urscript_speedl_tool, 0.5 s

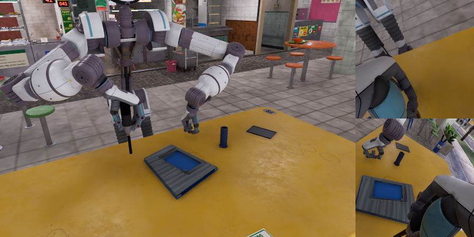R -201 409 847, -3 100 -3, 96 4 27, 23, tips 20 30 153, 32 71 154, 7 75 154. L 71 666 1232, 23 95 -19, 65 -30 -70, 0, tips 24 -50 132, 28 -67 135, 9 -55 81. Base. Camera 1458, -1 42 91, 100 3 0

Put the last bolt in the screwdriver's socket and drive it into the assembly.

speedl(in_tool([0.000, 0.000, 0.000, 0.00, 0.00, 0.00]), a=5) # right
rq_move(238) # right
set_thumb([0.000, 0.000, 0.000]) # right
set_index([0.000, 0.000, 0.000]) # right
set_middle([0.000, 0.000, 0.000]) # right
speedl(in_tool([-0.002, 0.010, -0.011, -0.22, -0.36, -0.51]), a=5) # left
rq_move(255) # left
set_thumb([0.000, 0.000, 0.000]) # left
set_index([0.000, 0.000, 0.000]) # left
set_middle([0.000, 0.000, 0.000]) # left
set_base([0.000, 0.000, 0.000])
